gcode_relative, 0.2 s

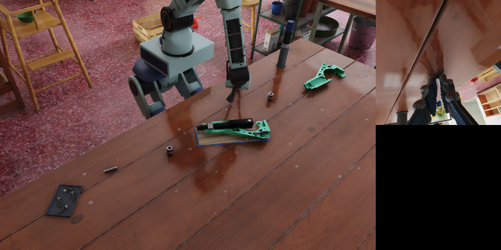R 292 127 23, -44 56 -71, -79 -62 0, 8. Base. Camera 1043 -822 880, -56 49 -68, 66 75 0

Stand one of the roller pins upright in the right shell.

G91 G1 X0.4 Y-0.2 Z-0.5 A0.0 B0.0 C0.0 S0.0
